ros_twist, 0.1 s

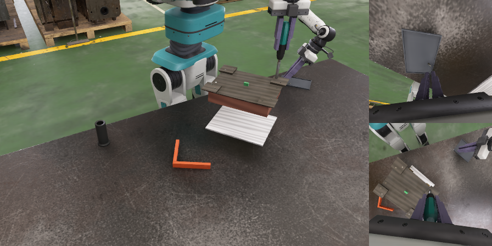R 526 -66 324, 0 0 -100, 67 75 0, 27. L 434 242 44, -40 -31 -86, 60 -80 1, 8. Base. Camera 1045 -1125 802, -56 58 -59, 72 69 0

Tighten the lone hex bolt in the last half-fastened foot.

right_twist: {linear: {x: 0.000, y: 0.000, z: 0.000}, angular: {x: 0.00, y: 0.00, z: 0.00}}
right_gripper: {position: 0.000}
left_twist: {linear: {x: 0.000, y: 0.000, z: 0.000}, angular: {x: 0.00, y: 0.00, z: 0.00}}
left_gripper: {position: 0.009}
cmd_vel: {linear: {x: 0.000, y: 0.000}, angular: {z: 0.00}}
